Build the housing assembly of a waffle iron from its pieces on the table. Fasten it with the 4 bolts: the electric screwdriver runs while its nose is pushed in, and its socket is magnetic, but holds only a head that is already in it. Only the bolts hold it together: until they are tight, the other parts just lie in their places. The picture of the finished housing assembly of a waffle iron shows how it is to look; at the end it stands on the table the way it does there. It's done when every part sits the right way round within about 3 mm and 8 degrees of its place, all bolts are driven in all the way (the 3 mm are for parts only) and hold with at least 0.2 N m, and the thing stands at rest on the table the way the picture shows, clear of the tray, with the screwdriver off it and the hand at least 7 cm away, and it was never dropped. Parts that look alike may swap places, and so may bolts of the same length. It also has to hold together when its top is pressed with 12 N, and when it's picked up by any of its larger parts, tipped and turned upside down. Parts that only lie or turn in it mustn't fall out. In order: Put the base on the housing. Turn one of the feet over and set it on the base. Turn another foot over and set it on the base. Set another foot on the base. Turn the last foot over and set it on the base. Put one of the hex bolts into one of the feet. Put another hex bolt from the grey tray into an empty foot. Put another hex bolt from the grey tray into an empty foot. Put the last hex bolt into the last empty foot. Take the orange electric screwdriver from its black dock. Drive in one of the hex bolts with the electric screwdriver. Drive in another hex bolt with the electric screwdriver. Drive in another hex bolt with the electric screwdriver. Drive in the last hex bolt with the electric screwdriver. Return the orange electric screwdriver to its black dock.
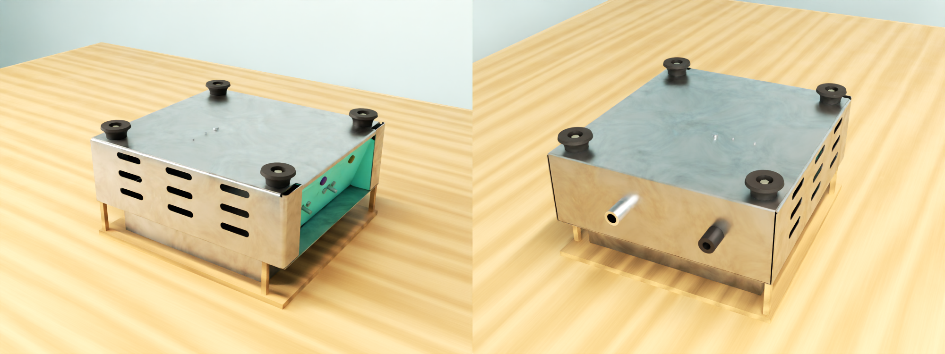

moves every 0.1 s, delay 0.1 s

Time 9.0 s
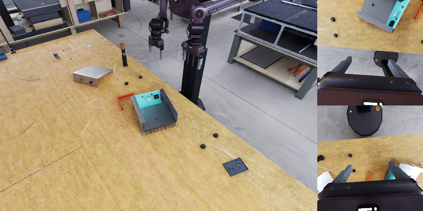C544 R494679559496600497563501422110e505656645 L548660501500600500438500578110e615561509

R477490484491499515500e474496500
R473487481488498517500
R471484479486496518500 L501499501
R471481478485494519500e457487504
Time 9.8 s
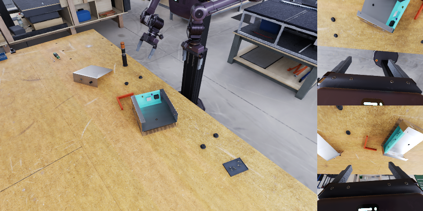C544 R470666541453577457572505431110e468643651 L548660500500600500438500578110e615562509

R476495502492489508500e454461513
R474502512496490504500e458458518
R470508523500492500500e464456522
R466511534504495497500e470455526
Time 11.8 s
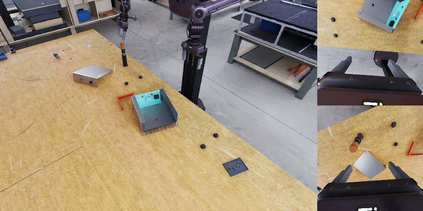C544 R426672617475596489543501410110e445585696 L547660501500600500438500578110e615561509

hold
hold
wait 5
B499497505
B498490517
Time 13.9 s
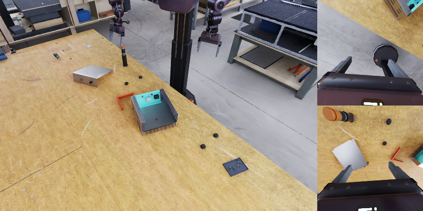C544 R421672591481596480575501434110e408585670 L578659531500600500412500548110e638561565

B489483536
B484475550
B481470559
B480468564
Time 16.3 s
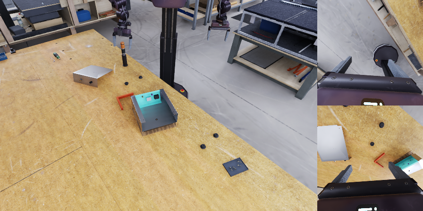C544 R434672575490596474594501467110e392585644 L602660578500600500401500511110e644561632

hold
R500500501 L500500501
R500503501 L500503502
R500508501e501509498 L500508502e499508498
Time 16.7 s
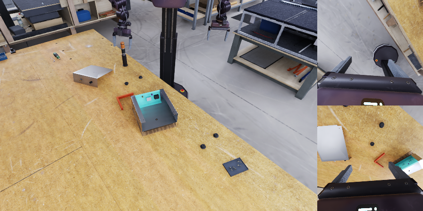C544 R434673575490596474594501467110e392585644 L602660578500600500401500511110e644561632

R500513501e500516499 L500513501e499515499
R500517501e500520499 L501517501e499518499
R500521501e500522499 L501520501e499520498
R500525502e500526499 L500525502e499524498
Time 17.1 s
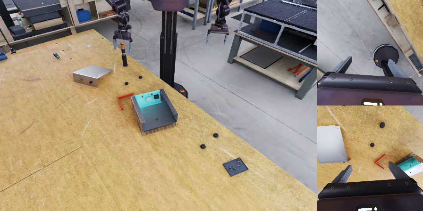C544 R434681575490596474594501467110e392594644 L602668578500600500401500511110e644570632

R500528501e500530499 L500528502e498528498
R499531501e500532498 L500531501e498531499
R500533501e500534498 L500533501e497533499
R500534501e500536498 L500534501e496534500
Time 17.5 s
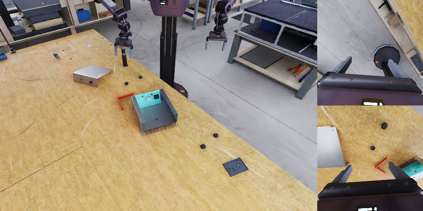C544 R434695575490596475594501467110e392608645 L602683578500600500401500511110e645584631

R499535501e500537498 L500535502e495534502
R500535501e499537497 L500534501e494534503
R500533501e499536496 L500533501e493534503
R500531501e498534496 L500532501e492532503
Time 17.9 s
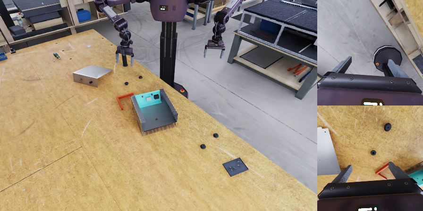C544 R434711575490596475594502467110e393624645 L602698578500600500401500511110e646600631

R500529501e497532495 L500529501e491529504
R500526502e497529495 L500526501e491525505
R499523502e496526494 L499522501e491522505
R499519501e496522494 L499518501e490518504
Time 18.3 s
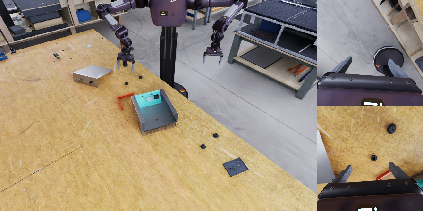C544 R434723575489596475594502467110e393636646 L602711578500600500401500511110e647613631

R500514501e496518494 L500514501e490513504
R500508501e496513494 L500509501e490508504
R500503502e497507494 L500504501e491503504
L500500501e492499503
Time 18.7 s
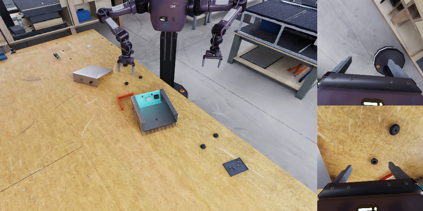C544 R434728575490596474594501467110e393641645 L602715578500600500401500511110e646617631

Re499501496 Le493498502
hold
hold
R500501501
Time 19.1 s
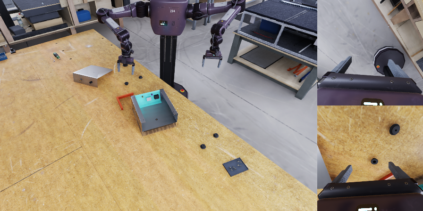C544 R434727575490596474594501467110e392641645 L602715578500600500401500511110e645618632

hold
hold
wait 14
R500500501500500500460
R500498498500500500460
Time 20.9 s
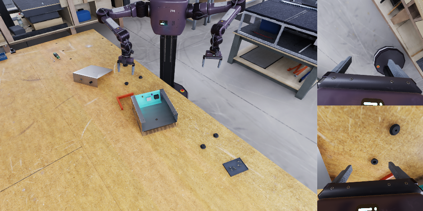C544 R434728575490596474594501467110e392641644 L602715578500600500401500511110e645617632

R499497495500500500460
R493495492
R484493490
R472492490499501500460
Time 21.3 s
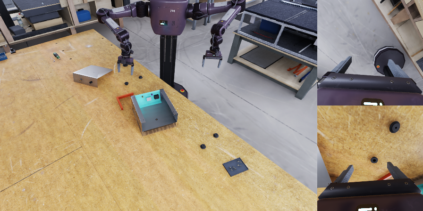C544 R432726572490596474594501467087e392640644 L602715578500600500401500511110e645617632

R461492491499501500468
R454493493
R450494495
R449494497
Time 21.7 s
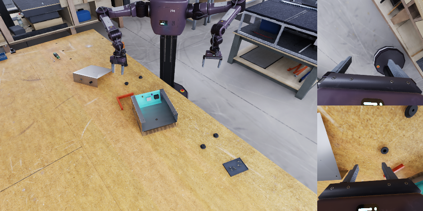C544 R414723568490596474594501466055e390639652 L602715578500600500401500511110e645617632

R450494498
R451495498
R451495498
R451496500
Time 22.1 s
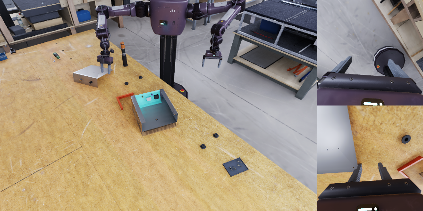C544 R391721567490596474594501466048e390639656 L602715578500600500401500511110e645617632

R451497502
R451497503e500497496
R451497503
R453497502
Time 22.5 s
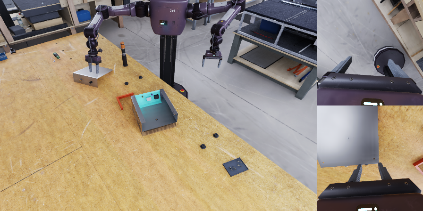C544 R369720567490596474594501466048e390638656 L602715578500600500401500511110e645616631

R455499501500500500500
R460501501
R469505502
R480508502
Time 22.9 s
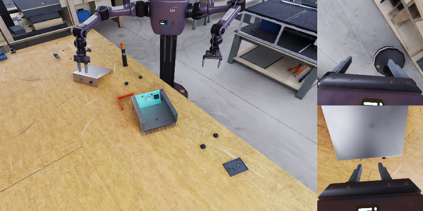C544 R350721567491596474594500466048e391639648 L602715578500600500401500511110e645617632

R488509502
R495508502
R499507501
hold
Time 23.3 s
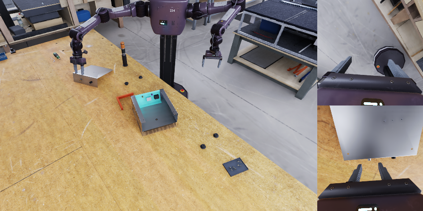C544 R345725568491596474594500466048e392641645 L602715578500600500401500511110e645617632

hold
R502499501
hold
R501499501
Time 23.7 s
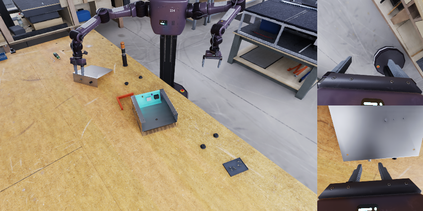C544 R345726568490596474594500466048e392641646 L602715578500600500401500511110e645617632

hold
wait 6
R501499501
R501502500
R500507500499501500486
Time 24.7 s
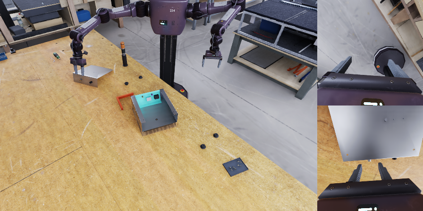C544 R345726567490596474594500466048e392641645 L602715578500600500401500511110e645617632

R500515499
R499521498500501500500
R498525495e508509480
R498526494
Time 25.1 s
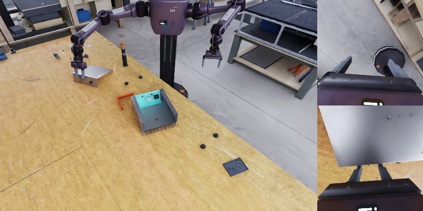C544 R344736566490596474594500465040e394644640 L602715578500600500401500511110e645617632

R499522494
R500520496
R500515499
R501509502
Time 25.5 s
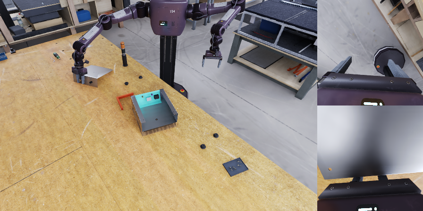C544 R343745564490596474594500465034e398650633 L602715578500600500401500511110e645618632

R501504503
hold
R502499503
R502499503500500500466
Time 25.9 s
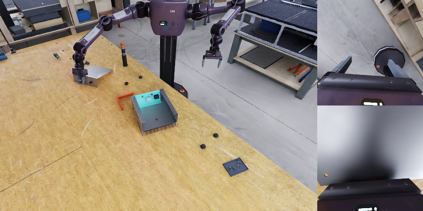C544 R343746564490596474594500465034e398650634 L602715578500600500401500511110e645618632

hold
hold
hold
hold
hold
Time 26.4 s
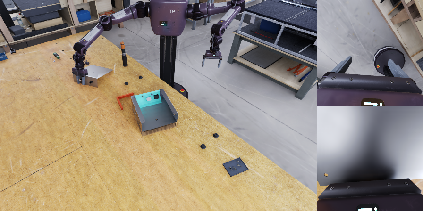C544 R343746564490596474594500465019e398650634 L602715578500600500401500511110e645618632

hold
hold
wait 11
R502497502
R502494502
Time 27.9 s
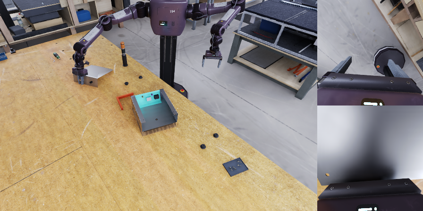C544 R343746564490596474594500465015e398650634 L602715578500600500401500511110e645618632

R502488501
R501482501
R502478501
R503479502
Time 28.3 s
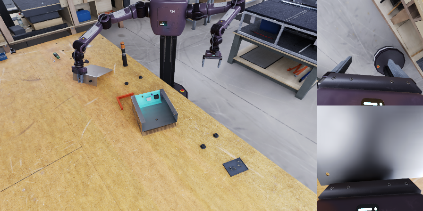C544 R343741564489596473594501465015e395647638 L602715578500600500401500511110e645618632

R503485503
R502489502
R503493502
hold
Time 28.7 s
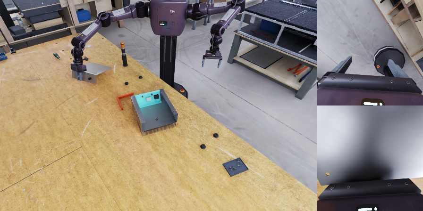C544 R343737564489596473594501465015e395645639 L602715578500600500401500511110e645618632

R503497503502500498500
hold
R503497502502500498500
hold
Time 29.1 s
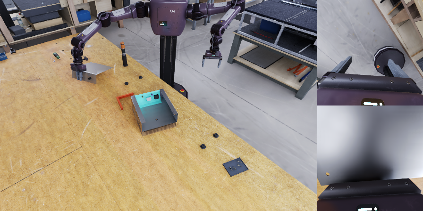C544 R343737564490596473594500465015e395645638 L602715578500600500401500511110e645618632

hold
hold
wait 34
R503496503
R503494503
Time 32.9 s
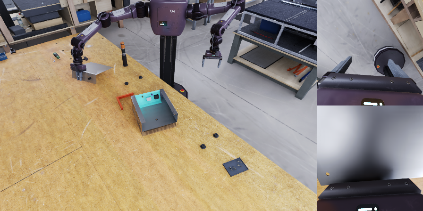C544 R343736564490596473594500465015e395645638 L602715578500600500401500511110e645618632

R504491503
R507487501502498498500
R512484499503496498500
R519482498504492498500
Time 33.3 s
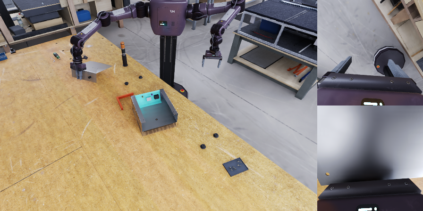C544 R345732563492596474595500468015e395643638 L602715578500600500401500511110e645618632

R527483497504489498500
R534484494505487498500
R540485493506485498500
R542486492506484498500
